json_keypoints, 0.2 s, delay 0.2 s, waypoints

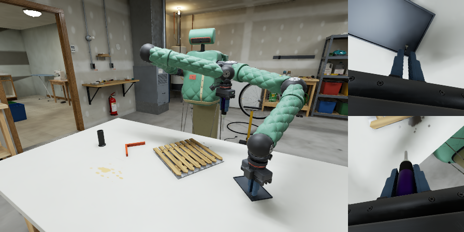R 536 329 268, -2 2 -100, -56 -83 0, 30. L 888 548 34, 0 1 -100, 65 76 0, 11. Base. Camera 1536 539 539, -83 -46 -31, -48 88 0
{"right": {"points": [538.6, 327.5, 388.1, 549.4, 350.0, 268.2, 521.8, 308.8, 268.2]}, "left": {"points": [888.1, 546.6, 154.5, 897.7, 559.5, 34.5, 877.5, 536.0, 34.4]}, "base": [0.0, 0.0, 0.000]}

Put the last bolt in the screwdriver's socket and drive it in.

{"right": {"points": [539.0, 327.5, 388.6, 547.0, 345.7, 268.6, 525.1, 313.0, 268.7]}, "left": {"points": [886.0, 549.3, 153.0, 897.1, 560.2, 33.0, 876.4, 537.1, 33.0]}, "base": [-0.3, -0.7, 0.000]}
